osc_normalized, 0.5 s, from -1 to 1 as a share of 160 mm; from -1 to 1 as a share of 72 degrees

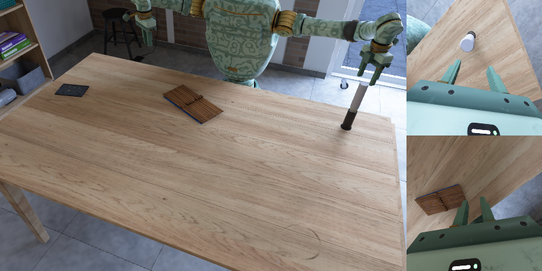R 490 -320 267, 0 0 -100, -45 -89 0, 27. L 400 642 288, 0 -1 -100, 72 69 0, 60. Base. Camera 1624 516 948, -66 -32 -68, -44 90 1

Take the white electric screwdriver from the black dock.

[0.000, 0.000, 0.000, 0.000, 0.000, 0.000, 0.51, 0.000, 0.000, 0.000, 0.000, 0.000, 0.000, -0.09, 0.054, -0.130, 0.052]
